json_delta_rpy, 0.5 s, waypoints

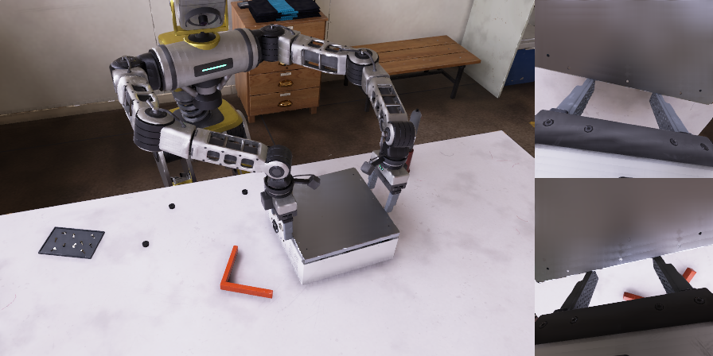R 519 -11 865, -2 8 -100, 98 -18 -4, 84. L 570 268 871, -5 -5 -100, -98 17 4, 84. Base. Camera 1214 -439 1710, -66 37 -65, 48 87 0

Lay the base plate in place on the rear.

{"right": {"position": {"x": 0.4, "y": 8.9, "z": -4.0}, "rotation": {"roll": 2.1, "pitch": -0.5, "yaw": 0.0}, "grip": 0.76}, "left": {"position": {"x": -1.5, "y": -15.2, "z": -6.0}, "rotation": {"roll": -2.3, "pitch": -0.3, "yaw": -0.5}}, "base": {"forward": -0.6, "left": 0.0, "turn_left": 0.0}}
